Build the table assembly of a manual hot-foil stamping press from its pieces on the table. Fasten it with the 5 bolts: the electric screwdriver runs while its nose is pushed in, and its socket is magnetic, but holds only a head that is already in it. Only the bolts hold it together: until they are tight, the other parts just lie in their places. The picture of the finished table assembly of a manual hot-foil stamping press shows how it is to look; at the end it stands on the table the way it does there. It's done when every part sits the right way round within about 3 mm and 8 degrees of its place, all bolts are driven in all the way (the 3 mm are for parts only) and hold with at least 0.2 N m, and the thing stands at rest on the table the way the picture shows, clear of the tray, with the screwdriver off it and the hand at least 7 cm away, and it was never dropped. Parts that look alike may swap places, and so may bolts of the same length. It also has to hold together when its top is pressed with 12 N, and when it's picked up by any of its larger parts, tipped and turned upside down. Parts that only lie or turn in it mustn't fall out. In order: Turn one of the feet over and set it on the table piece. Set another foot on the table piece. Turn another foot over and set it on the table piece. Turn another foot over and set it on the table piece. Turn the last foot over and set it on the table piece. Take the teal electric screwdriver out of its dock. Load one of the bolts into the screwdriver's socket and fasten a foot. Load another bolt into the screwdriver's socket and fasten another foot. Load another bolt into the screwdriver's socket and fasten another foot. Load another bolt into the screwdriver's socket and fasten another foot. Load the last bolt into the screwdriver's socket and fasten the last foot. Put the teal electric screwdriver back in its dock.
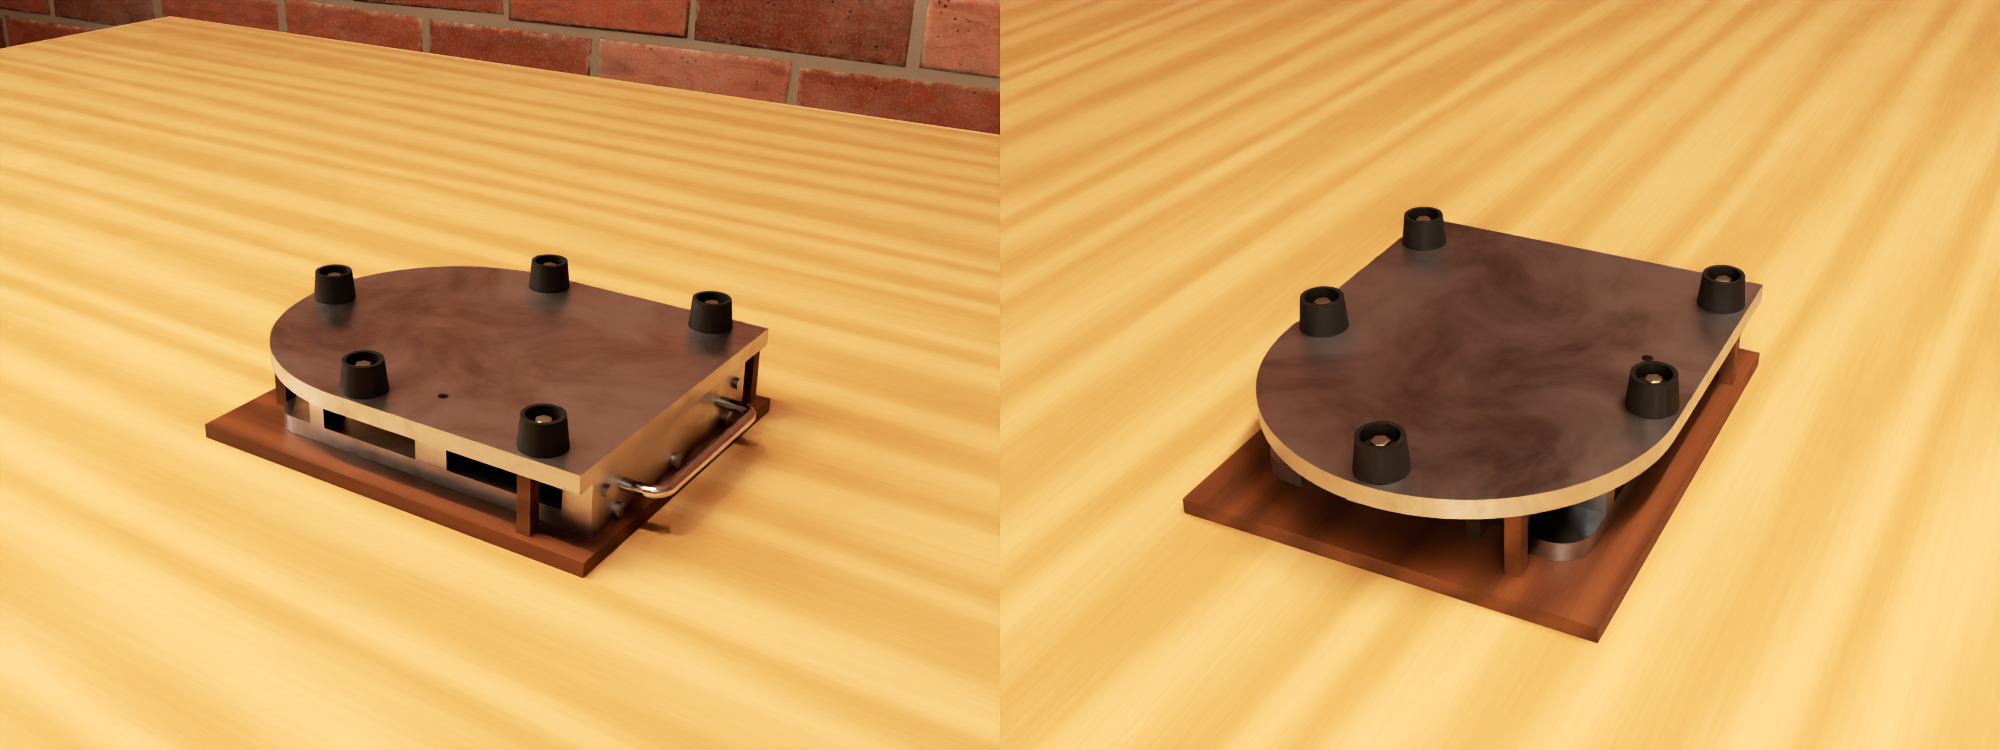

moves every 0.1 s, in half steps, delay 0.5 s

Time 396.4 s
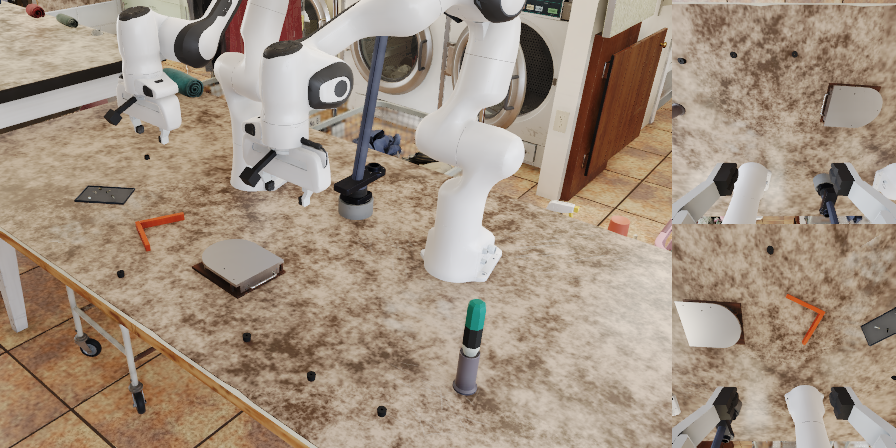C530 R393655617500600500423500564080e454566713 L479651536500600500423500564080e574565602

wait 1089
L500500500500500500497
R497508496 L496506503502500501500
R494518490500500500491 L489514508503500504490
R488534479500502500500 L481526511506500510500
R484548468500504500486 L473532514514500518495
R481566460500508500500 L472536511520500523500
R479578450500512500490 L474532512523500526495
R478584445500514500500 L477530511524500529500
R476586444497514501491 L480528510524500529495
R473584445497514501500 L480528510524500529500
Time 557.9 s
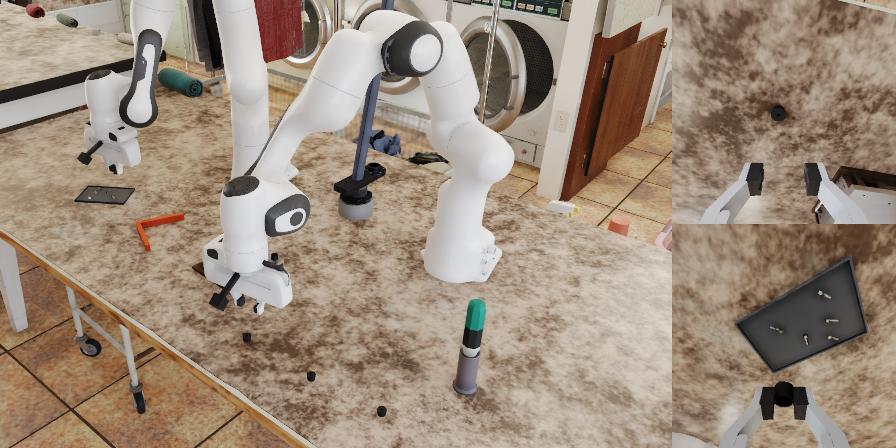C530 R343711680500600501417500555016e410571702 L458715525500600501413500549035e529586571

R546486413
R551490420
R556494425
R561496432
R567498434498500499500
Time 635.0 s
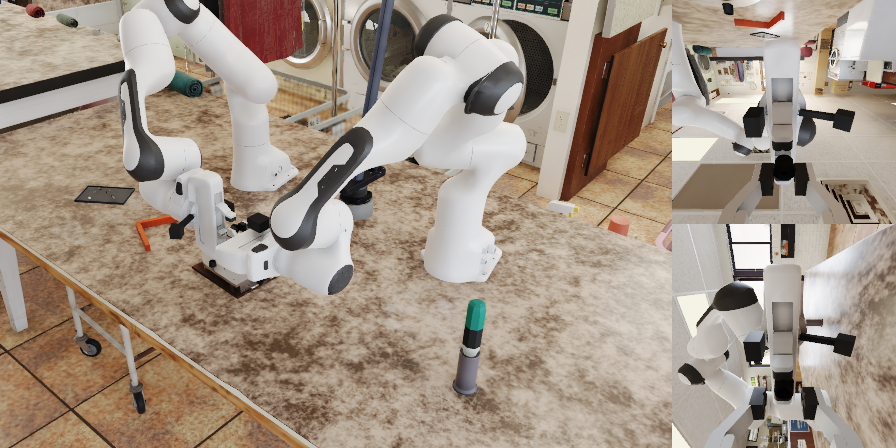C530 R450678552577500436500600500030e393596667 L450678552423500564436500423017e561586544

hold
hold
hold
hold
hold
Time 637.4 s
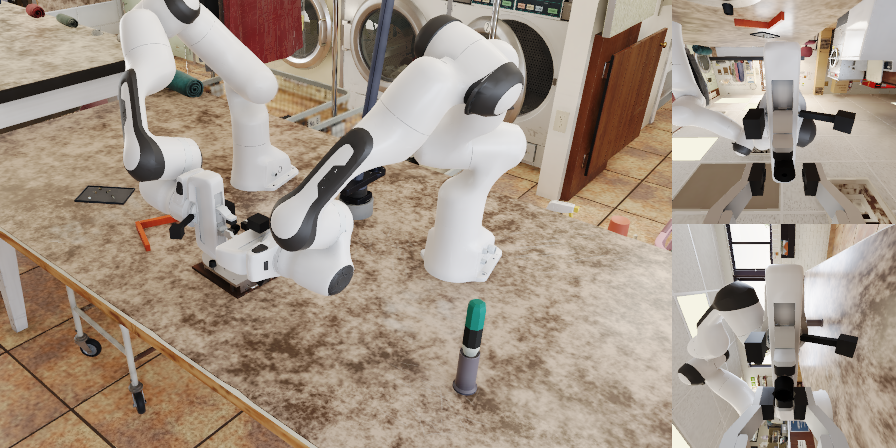C530 R450678552577500436500600500015e393595667 L450678552423500564436500423032e561586544

R484504515501500503500 L519498483500500500505
R482514518506500510500 L542496469498500499500
R486524520513498519500 L558494461494500499500
R493530514516498527500 L572492457480500499500
R497528510518500531500 L575492458471502501500
R502526505520500532500 L568492464464504501500
R500524504520500532500 L560496471463506498504
R499524506520498532500 L553496477463506498500
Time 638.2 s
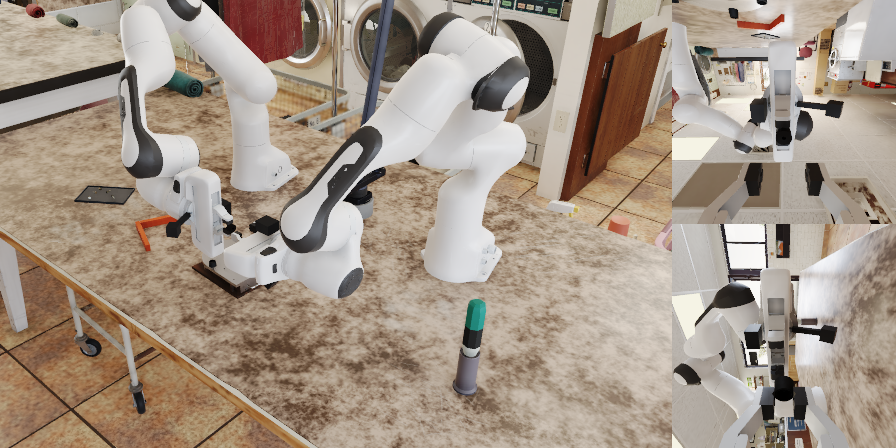C530 R447681556577508436493600505015e395592669 L458677546423502563437498423037e565583546

R501524507520498532500 L551498473463506498506
R503526508520498532500 L549498472463508498500
R503526508520498532500 L547498471463510498500
R501524507520498532500 L549496472463512498500
R500524509520498532500 L550496475466512497503
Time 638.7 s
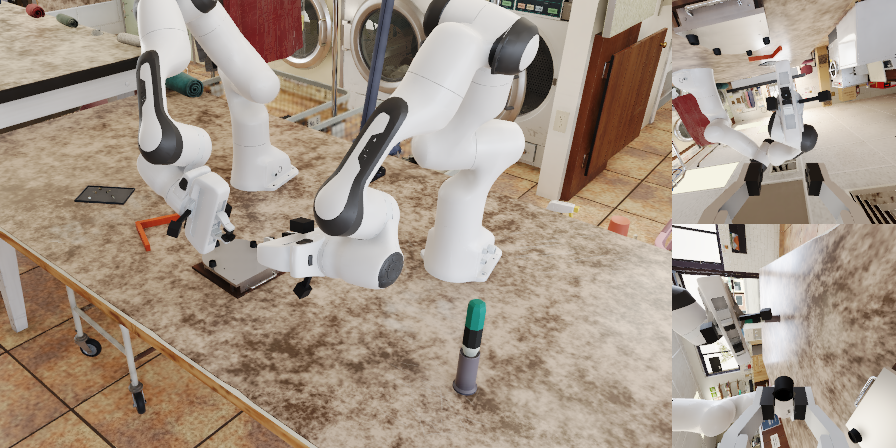C530 R446688558570540441466591522015e405586668 L476676537424521562434475429041e569573561

R498526508520496532500 L552496474466512497500
R499526506520496532500 L554494475466514497500
R500522504520496532500 L555492473466516497500
R502522505520496532500 L555492473467516495504
R501522507521496530500 L552494474467516495500
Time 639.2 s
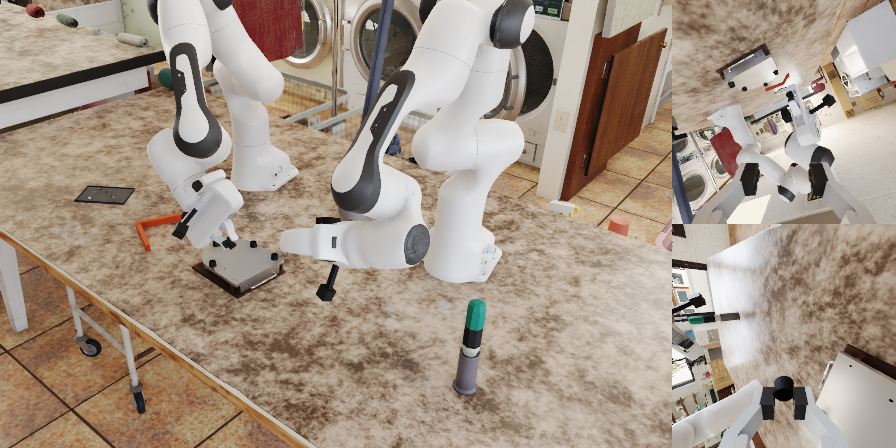C530 R446694560558566452444575535015e413583666 L487675530429541558429456445046e568569571

R501522507521496530500 L552496474468518493500
R501522507521496530500 L552498474468520493500
R501524507521496530500 L554498475469520494503e489500532
R498526508523496531500 L554496475470520492500
R498526508521494530500 L553494472471520491500
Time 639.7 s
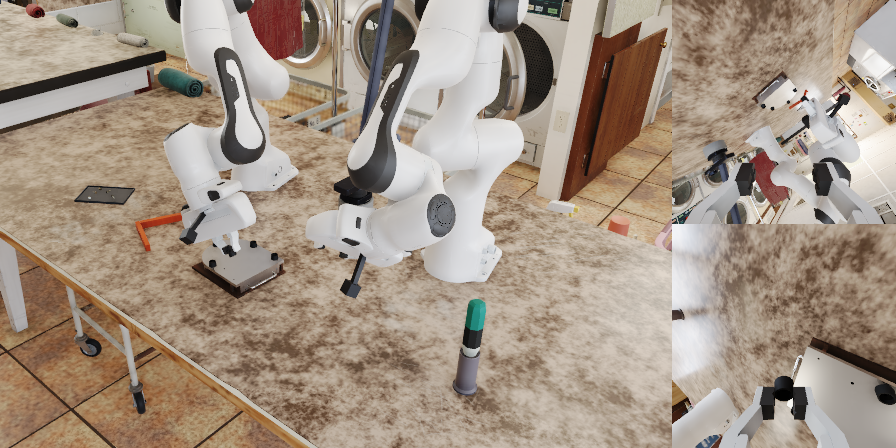C530 R446701562536589471423545545015e428582662 L503673523439562550422444474050e567566585

R498530508520494527500 L551492471471522491500
R497534507518496522500 L552494474473524492504
R497532505511498514500 L550496475473524492500
R499524502 L551496473474524490500
R499514502 L551494473475524488500
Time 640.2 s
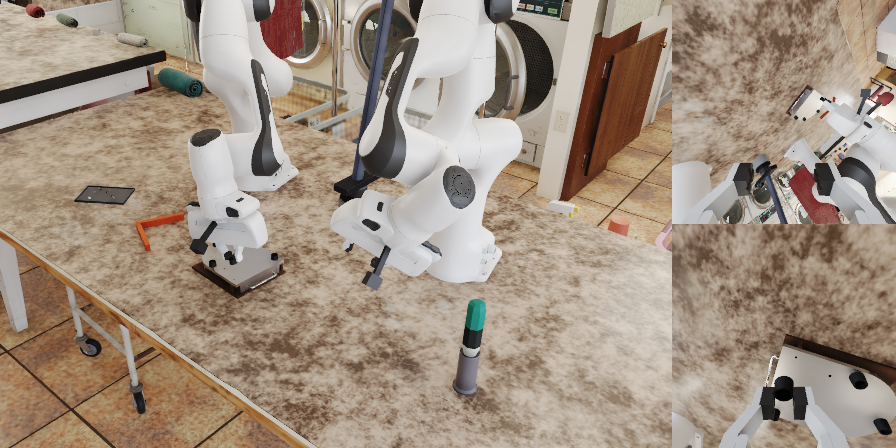C530 R446707564510599492413513547015e439584658 L518672516452578540416445505053e565566593

L551494473475524488500
R500500500 L551494473477526489500
L552494474477526487504
L554494475478526485500e489504515
L554494475478526485500
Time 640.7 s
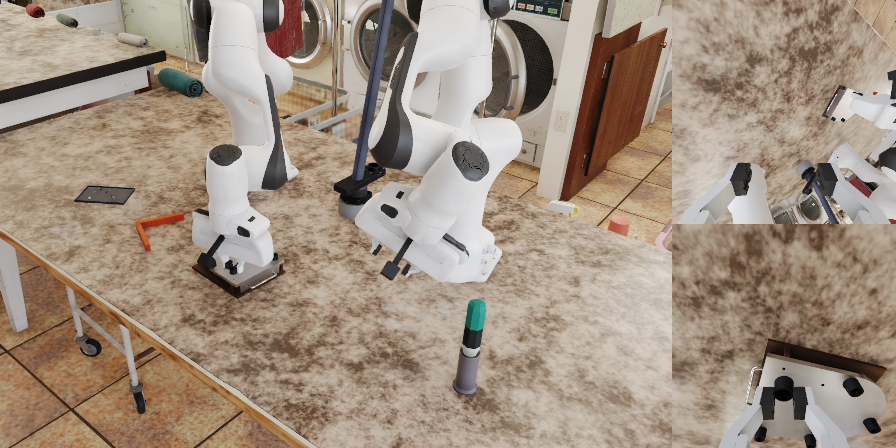C530 R445714565499600500411499546015e443588654 L532671509466590528417458536057e564566598

L555496473480526486497
L557496470481526484500
L563494466482526482500
L570494465484526483500
L573506464488518488500
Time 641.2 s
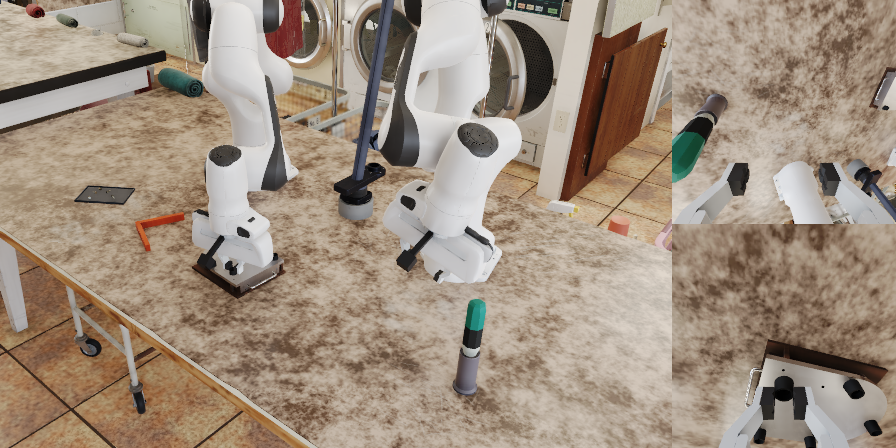C530 R445715565500600500411500546015e443588654 L546669502483597514426477563061e562567602

L565518467493510492500
L542526478495504496500
L516524490
hold
L500506500
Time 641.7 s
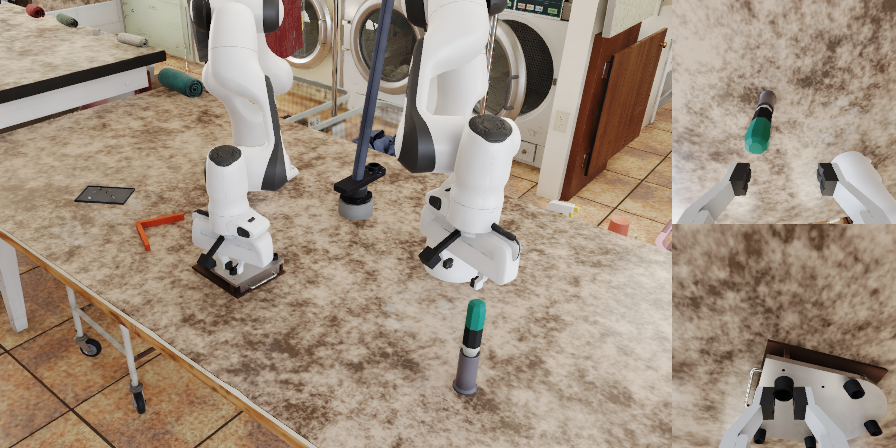C530 R445714565500600500411500546015e443588654 L564668492498600502441497581058e564566600

hold
hold
hold
hold
hold
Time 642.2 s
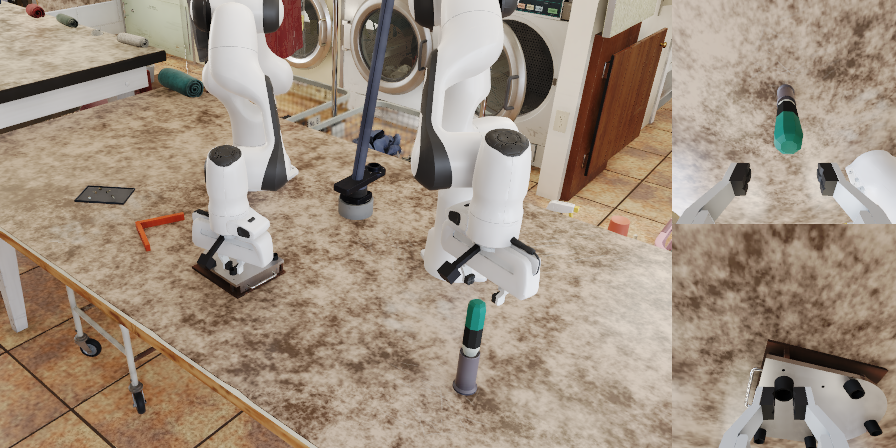C530 R445714565500600500411500546015e443588654 L569672489500600500443500582058e566566595

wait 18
R500502500
R500508500
R500516500
R499518502
R499516502
R500510500
R500506500
hold
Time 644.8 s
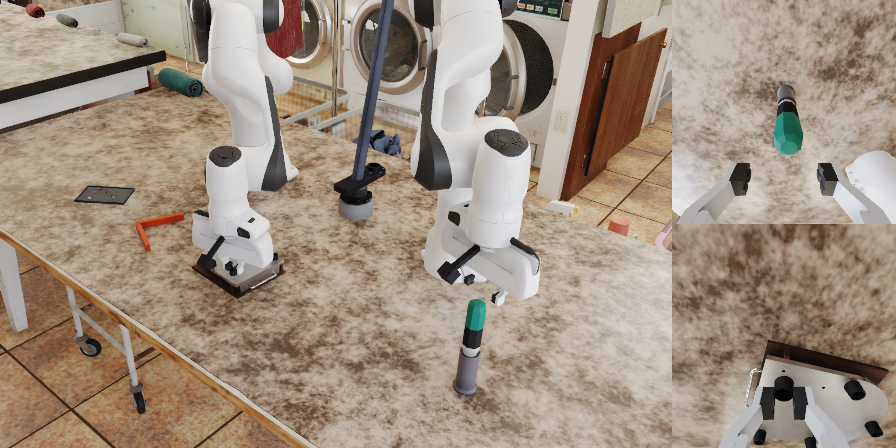C530 R445716565500600500411500546015e443589653 L569673489500600500442500582058e566566595

R500502500500500500515
hold
hold
hold
hold
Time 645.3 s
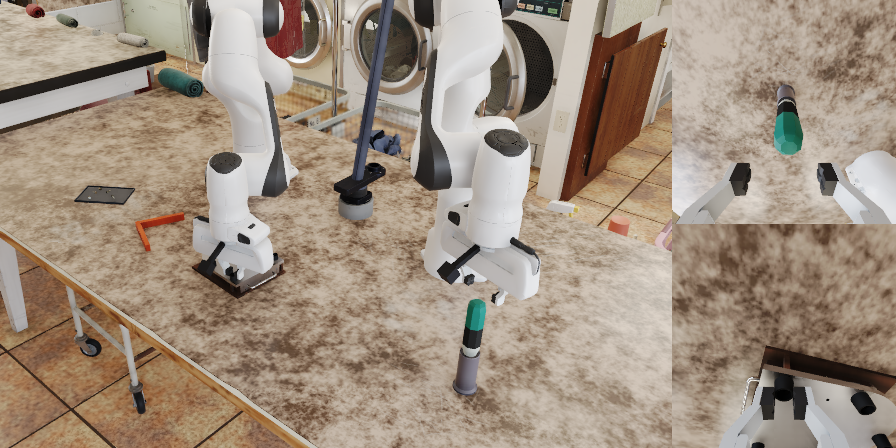C530 R445719565500600500411500546015e443590652 L569673489500600500442500582058e566566595

hold
hold
hold
hold
hold
hold
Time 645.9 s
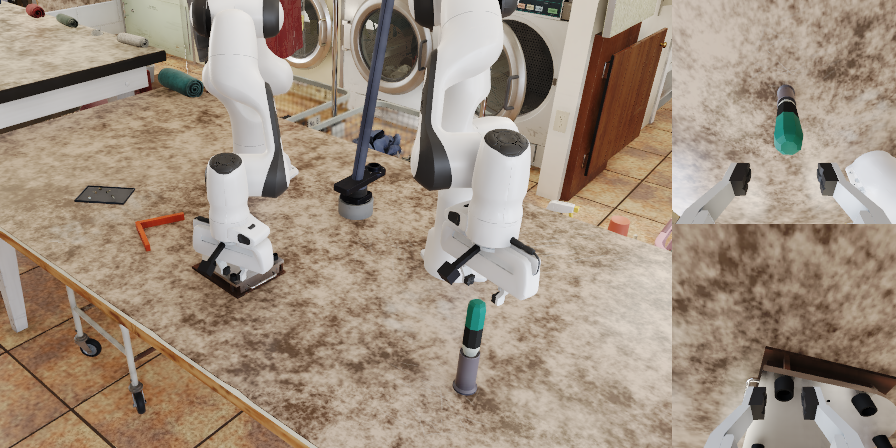C530 R445719565500600500411500546030e443590652 L569673489500600500442500582058e566566595

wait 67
R500498500
R498490499
R493478501500500500503
R475468510
R454464522500498500497
R431470533500494500500
R416478542501488498493
R409486547501484498500
R408488549500480500500
R410490554502476501500
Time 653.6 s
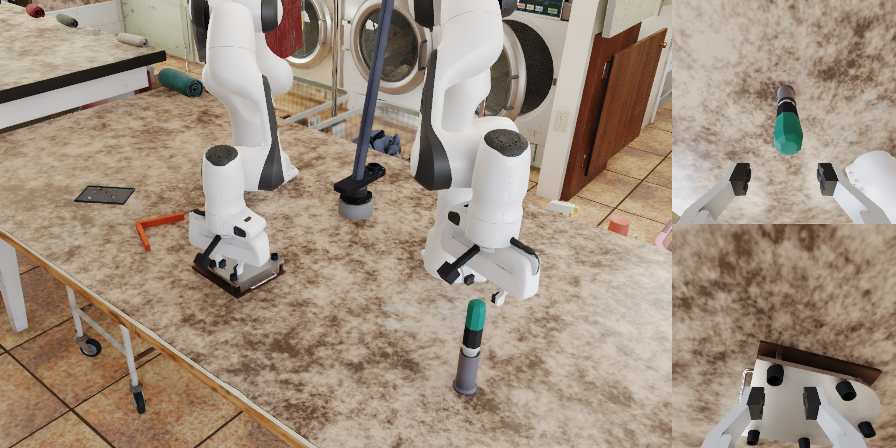C530 R440713567499600500411500546033e441586656 L569673489500600500442500582058e566566595

R409490556502476501496
R411494557500476500500
R413500556500476500500
R417500558502478501500
R422498560502478501497
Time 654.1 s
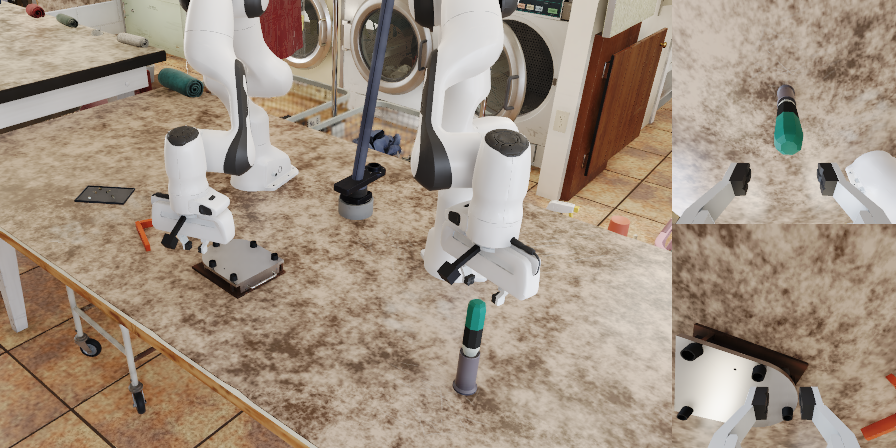C530 R416708580500600500405500530026e432579665 L569673489500600500442500582058e566566595

R421496562500476500500
R422500565500476500500
R424500566500478500500
R425502568502478501497
R426506576502476501500
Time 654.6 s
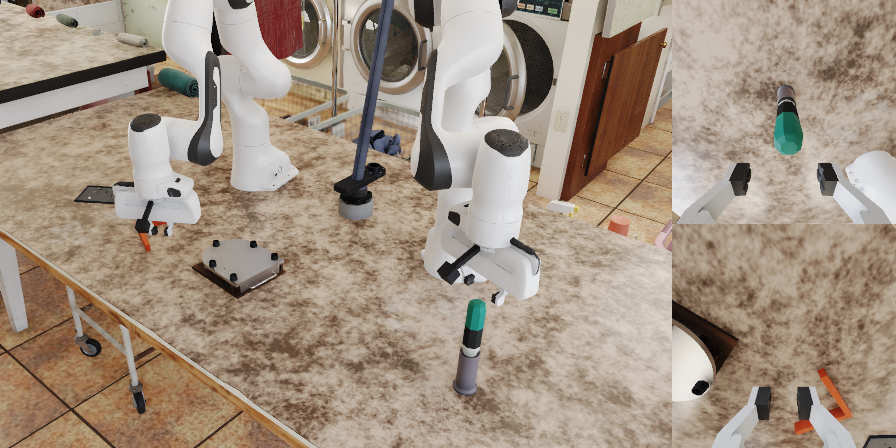C530 R394708596500600500400500508019e425576673 L569673489500600500442500582058e566566595

R430508582500476500500
R435508584500476500500
R442510585500478500500
R447512588500478500500
R451514592502476501503
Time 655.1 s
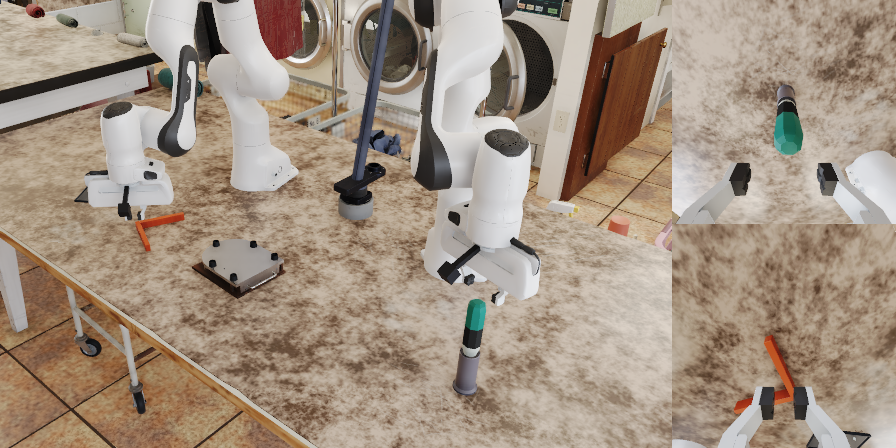C530 R373708614500600500401500484016e419574679 L569673489500600500442500582058e566566595

R457516595502476501500
R460516594500478500500
R460518592500478500496
R459522589500478500500
R459524591502482501500
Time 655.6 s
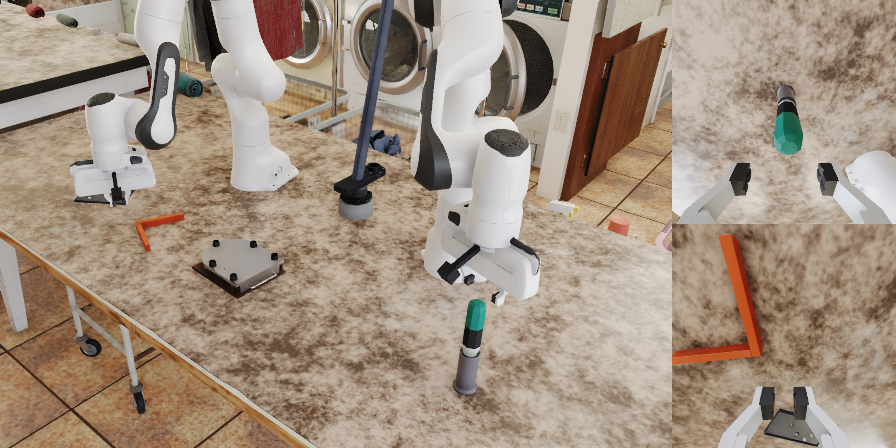C530 R358711638500600500408500462016e414573686 L569673489500600500442500582058e566566595

R459526589502486501500
R463530578500492500500
R471534561500496500500
R483530536
R495524515
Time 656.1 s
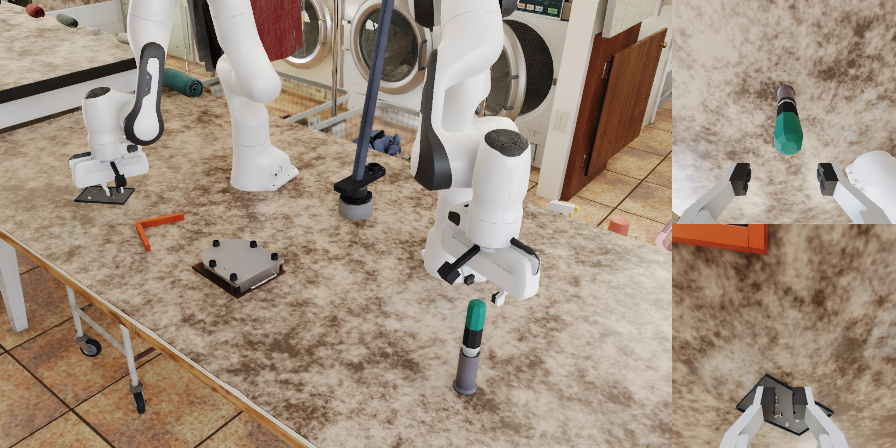C530 R347716663500600500418500443014e407574692 L569673489500600500442500582058e566566595

R498514504
hold
hold
R501500498
hold
